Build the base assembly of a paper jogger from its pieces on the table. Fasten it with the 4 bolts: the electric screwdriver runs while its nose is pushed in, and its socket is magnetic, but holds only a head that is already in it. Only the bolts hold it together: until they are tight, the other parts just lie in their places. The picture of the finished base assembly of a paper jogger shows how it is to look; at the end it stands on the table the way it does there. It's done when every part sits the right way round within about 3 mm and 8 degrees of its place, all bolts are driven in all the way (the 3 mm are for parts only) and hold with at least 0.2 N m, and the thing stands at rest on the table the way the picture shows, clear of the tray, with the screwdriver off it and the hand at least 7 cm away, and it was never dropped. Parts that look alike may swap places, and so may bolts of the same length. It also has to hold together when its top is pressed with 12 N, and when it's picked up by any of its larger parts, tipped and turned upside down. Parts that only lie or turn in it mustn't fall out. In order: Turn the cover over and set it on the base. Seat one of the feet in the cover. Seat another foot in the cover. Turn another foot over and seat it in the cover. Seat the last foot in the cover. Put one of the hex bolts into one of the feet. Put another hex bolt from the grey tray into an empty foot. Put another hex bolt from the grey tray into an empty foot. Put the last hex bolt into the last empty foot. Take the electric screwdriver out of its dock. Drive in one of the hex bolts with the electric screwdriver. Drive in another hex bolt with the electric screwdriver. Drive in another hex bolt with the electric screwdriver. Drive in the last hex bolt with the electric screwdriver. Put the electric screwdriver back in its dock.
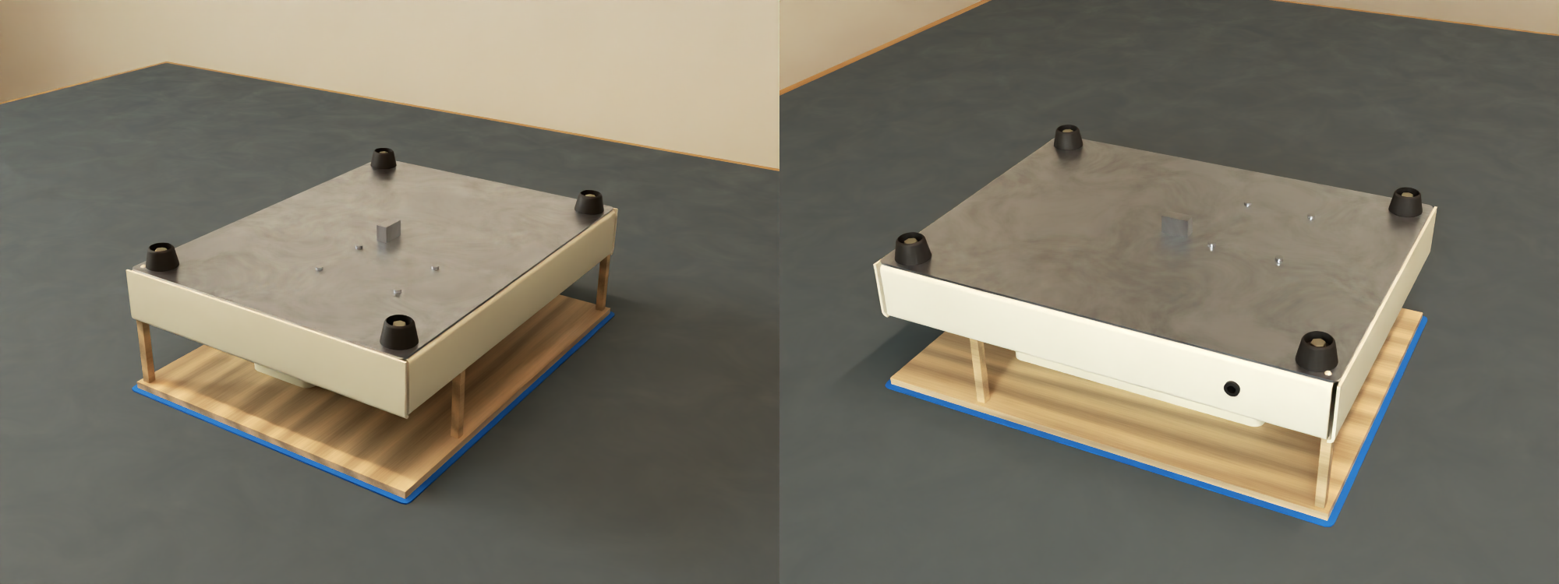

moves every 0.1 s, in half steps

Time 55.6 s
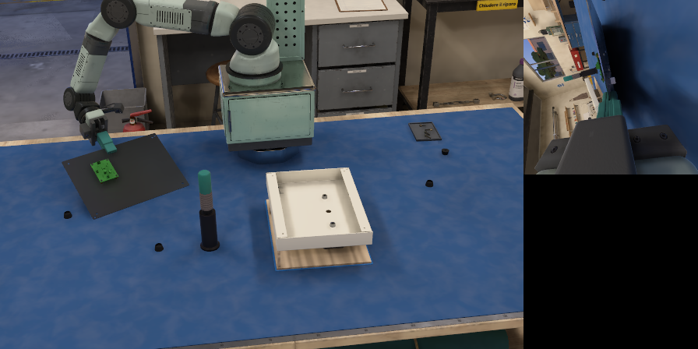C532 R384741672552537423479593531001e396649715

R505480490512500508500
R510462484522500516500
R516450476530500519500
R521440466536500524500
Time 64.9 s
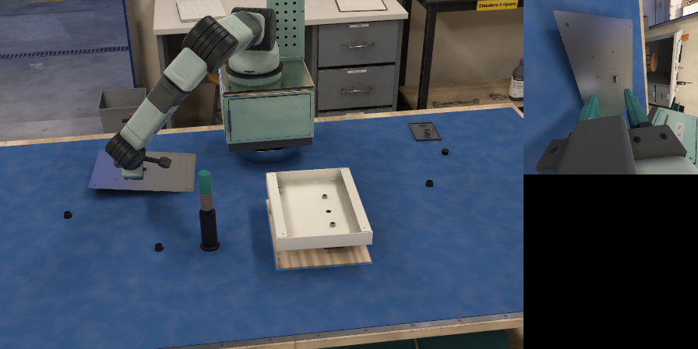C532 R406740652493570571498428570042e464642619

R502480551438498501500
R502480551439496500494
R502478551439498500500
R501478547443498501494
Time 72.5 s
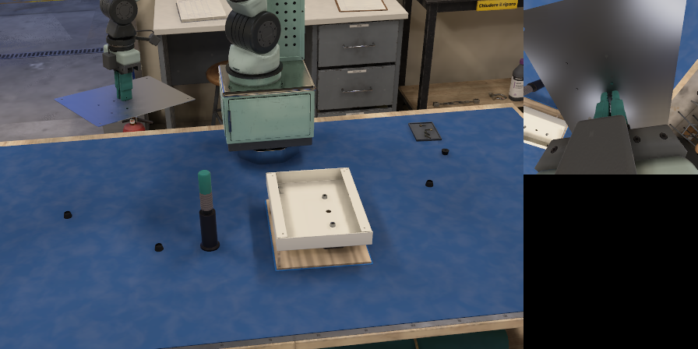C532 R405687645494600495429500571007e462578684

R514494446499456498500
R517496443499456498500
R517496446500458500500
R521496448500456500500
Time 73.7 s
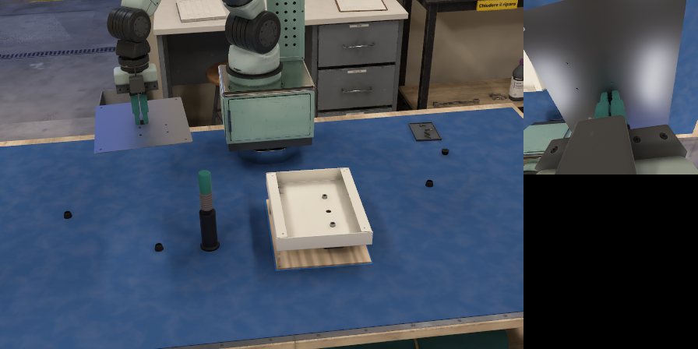C532 R422687611502600494403500475007e458583672

R543496458500456500500
R543496461500456500500
R545496464500456500500
R547496465500458500500
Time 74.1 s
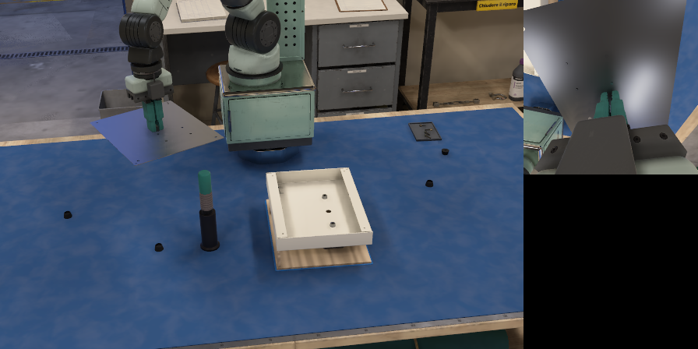C532 R432687602503600495418500443007e457585669

R549496468500458500500
R549496468501456502500
R550496470501456502500
R553496473500456500500
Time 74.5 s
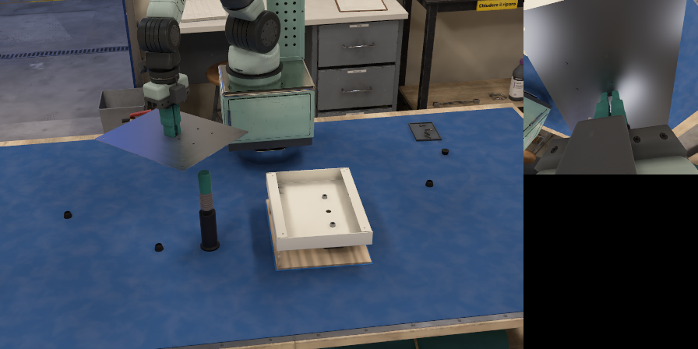C532 R443687595503600497441500419007e458586665

R553496476500456500500
R553496478500456500500
R555496479500454500500
R555496481500456500500
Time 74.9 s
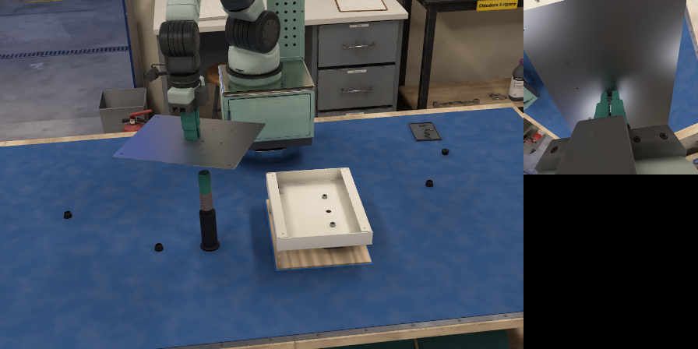C532 R455687590504600499473500404007e460588661

R556496486500458500500
R559496486500458500500
R559496489500456500500
R560496490500454500500
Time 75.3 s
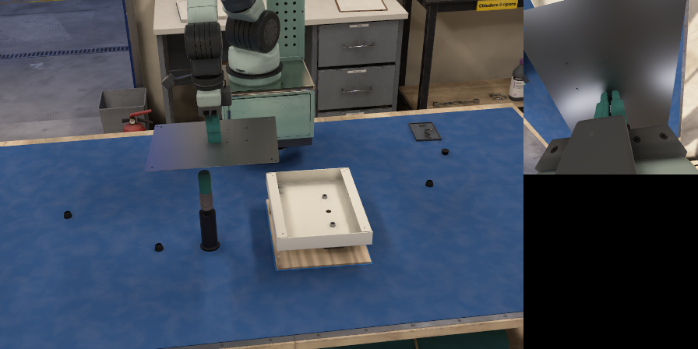C532 R468687587504600500507500400007e462589658

R557498493498456501500
R560496496498456501500
R560496499500458500500
R559496502500458500500
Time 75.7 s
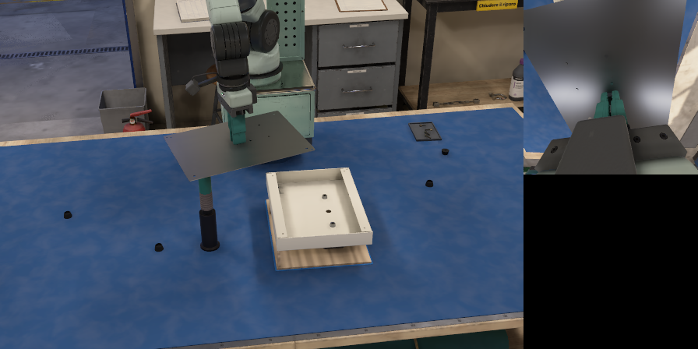C532 R480687586502600500540499408007e465589656

R559496504500454500500
R559494507500456500500
R559496510500456500500
R560496512498456501500
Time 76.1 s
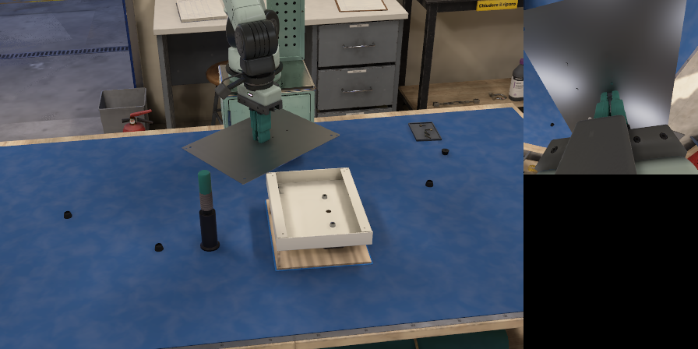C532 R494687588502600501569499428007e468589655

R556496513498456501500
R556496516500456500500
R554496520500456500500
R555496521500456500500
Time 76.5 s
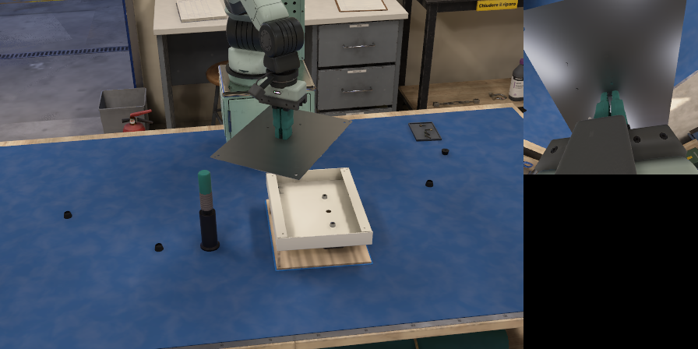C532 R506687591501600500590500456007e471589654

R554496522500456500500
R552498527500456500500e506502495
R550512528498458501500
R550530528499458498500
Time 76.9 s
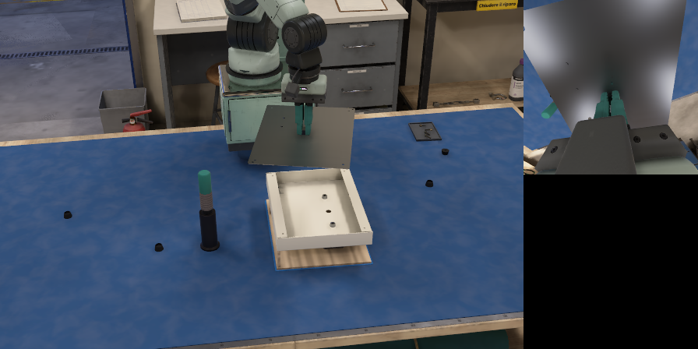C532 R517688597500600500599500489007e473590652

R539556524500466500500
R523578514500480500500
R511590506
R503592503502498499500
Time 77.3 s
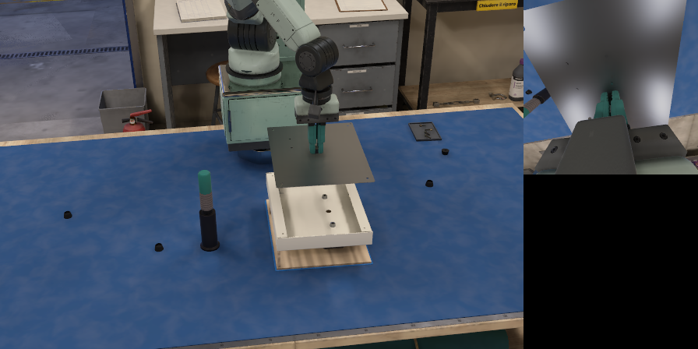C532 R524705600500600499600500507007e476596644

R498594501
R497588500
R500576500
R500562500
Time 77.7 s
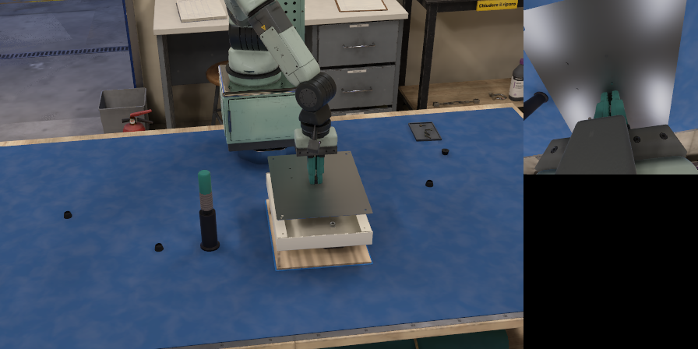C532 R523725601501600500600499507007e479606634

R500542500
R500524500
R499508498
hold
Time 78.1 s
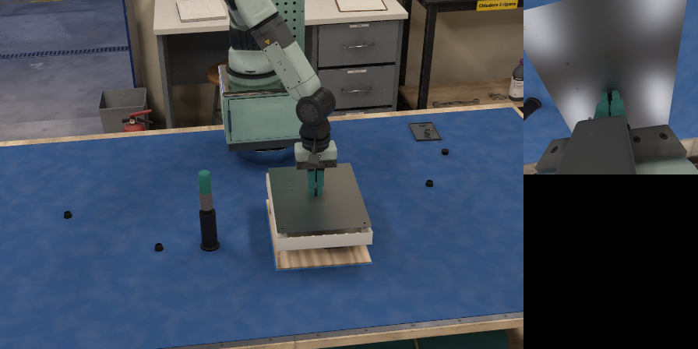C532 R523732600501600500600499507007e481610631

R498496501
hold
R500496500498498501500
hold
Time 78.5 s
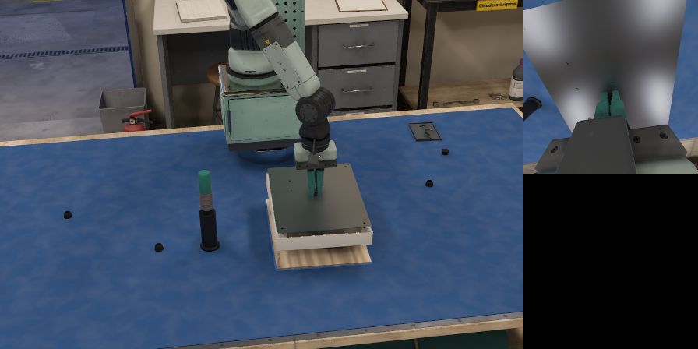C532 R523732600500600499600500508007e482610631

hold
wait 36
R500498500
R500502500501500502500
R500504500
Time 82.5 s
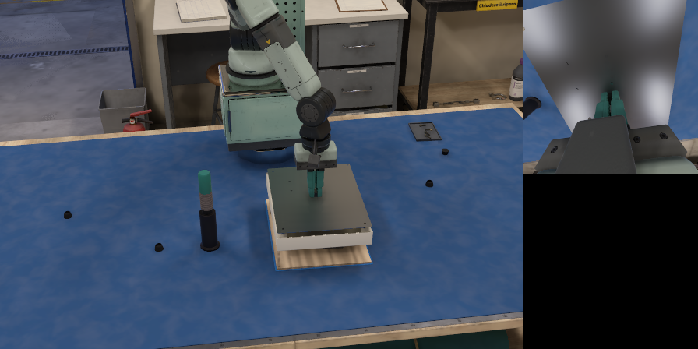C532 R523733600500600499600500508007e482610631

R500502500501498502500
R500502500501498502500
R500504500
hold
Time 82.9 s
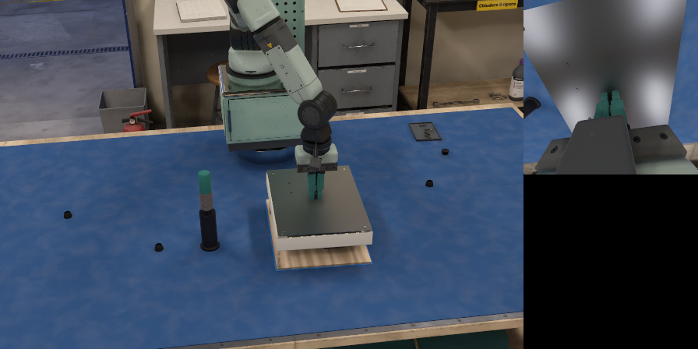C532 R523734600499600500600501509007e483612629

hold
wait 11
R500498500
R500498500499500498500
R500498500
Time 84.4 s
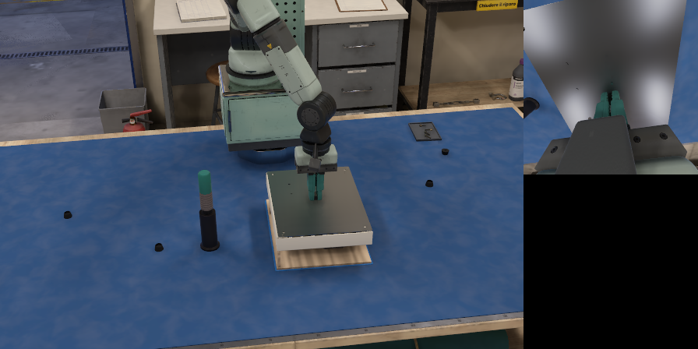C532 R523735600500600500600500509007e483612629

R500498500
R500500500
R500500500
R500500500
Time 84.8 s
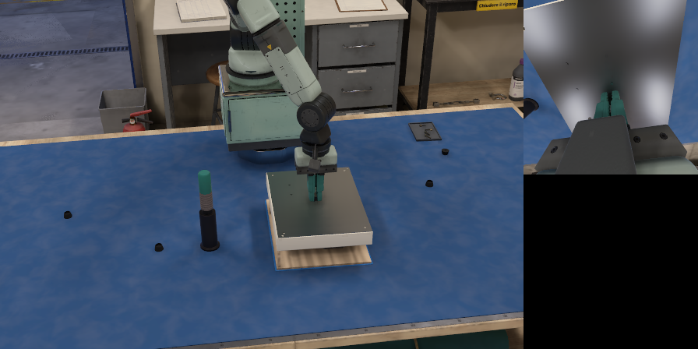C532 R523735600500600500600500509007e483612629

R500500500
R500502500
hold
hold
hold
hold
hold
hold
hold
hold
hold
hold
hold
R500500500
R500496500
hold
R498496501
hold
hold
R500498500
R500500500
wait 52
R500504500500500500514
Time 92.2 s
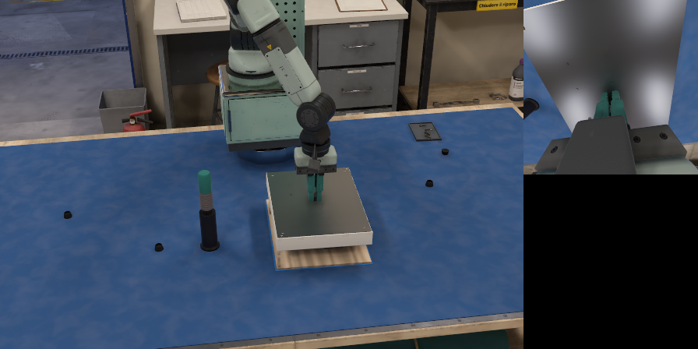C532 R523736600500600500600500508007e483612629

hold
hold
hold
hold
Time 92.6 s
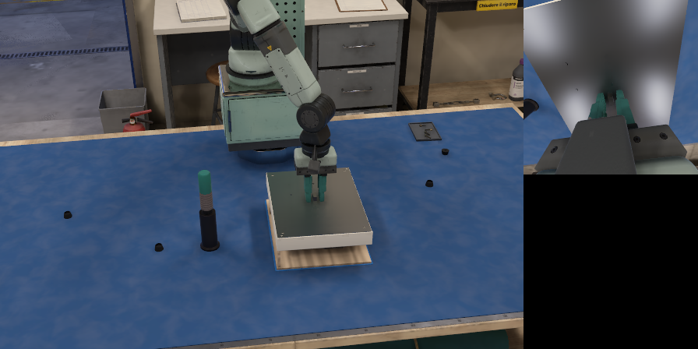C532 R523736600500600500600500508021e483613629

R500490500
R500478500
R500454500
R500430500
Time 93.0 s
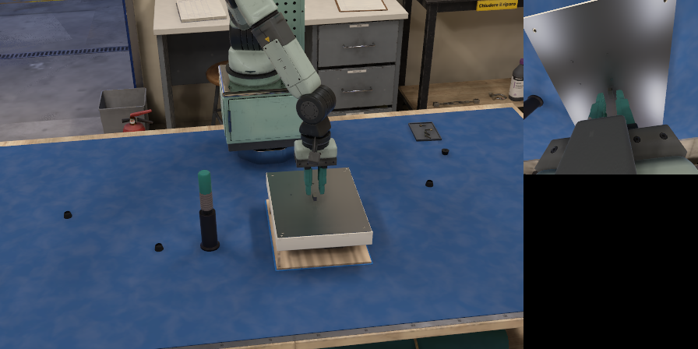C532 R523729600500600499600500508021e481609631

R494412500500502500500
R486404499500508500500
R469406495501516502500
R453414488501526502500
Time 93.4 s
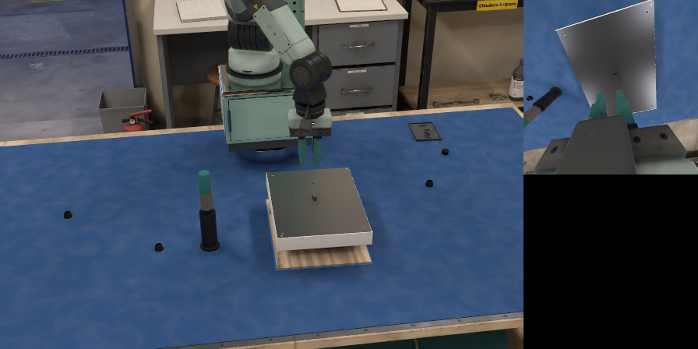C532 R518708600499600499600501500021e475598642

R434430485502536499500
R419446485502546499505
R408466485500552500500
R403482483500554500500
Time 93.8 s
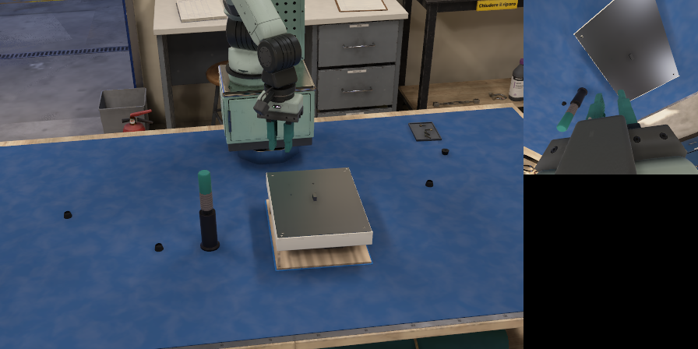C532 R500698596500600500593500464026e468591652

R398494482500556500500
R399500481500556500503
R399500481500558500500
R395500482500558500500
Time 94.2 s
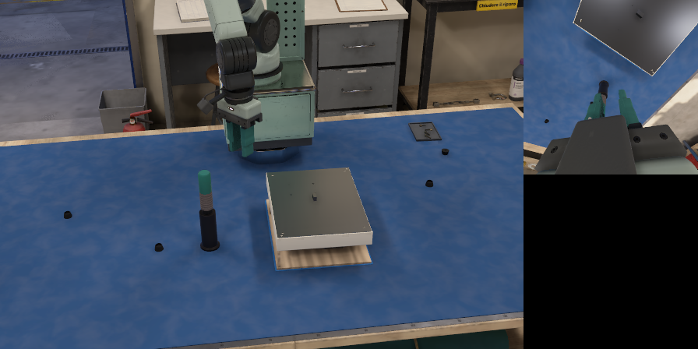C532 R477697592501600500569500428029e462590656

R401500483500556500500
R401502483501556502506
R398502482501556502500
R399504481500556500500
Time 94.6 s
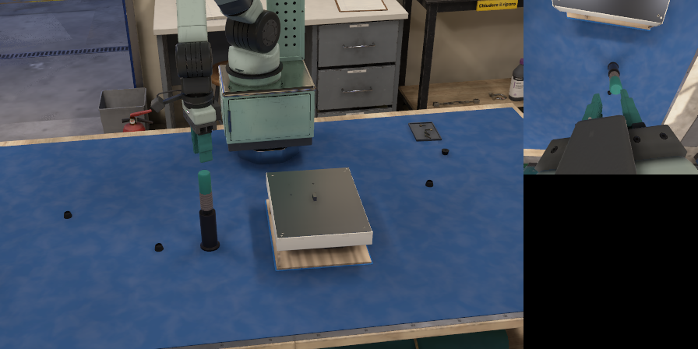C532 R455698588501600500533500406035e456593656

R399512481500556500500
R405524482500554500500
R413544485498548501500
R423564487498542501500
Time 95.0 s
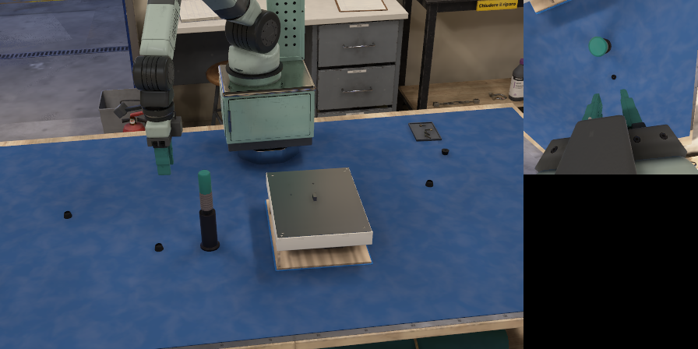C532 R435705585501600500495500400035e449599652

R443582489498530501500
R462596493500520500500
R480602496500512500500
R493600498
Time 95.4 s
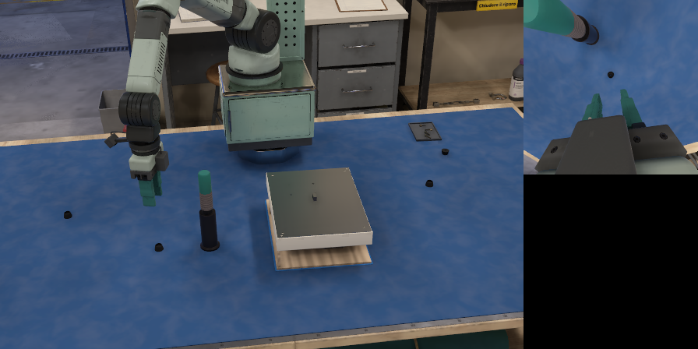C532 R428726583501600500480500402035e442612644

R497600500
R498596501
R500582500
R500566500
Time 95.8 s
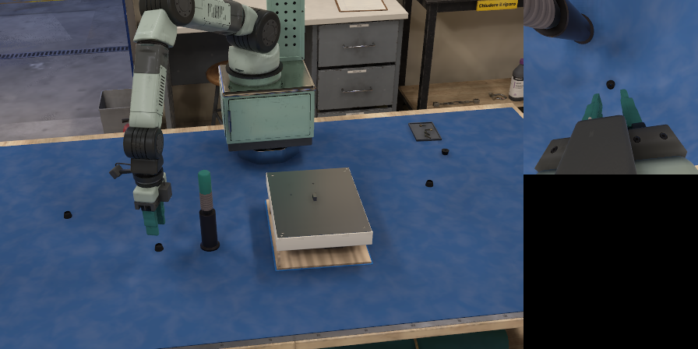C532 R427745583501600500480500402035e439625637

R500544500
R502528499
R500512497
R500504500
